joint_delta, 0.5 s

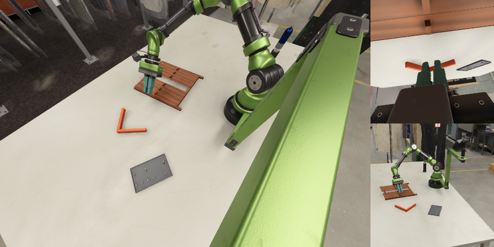R joints 27 52 53 96 -14 55 75, 419 211 75, -15 63 -77, -97 -22 1, 10. Camera 19 448 528, 28 -38 -88, -80 -59 0

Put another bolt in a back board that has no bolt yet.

R312410465558453461629500
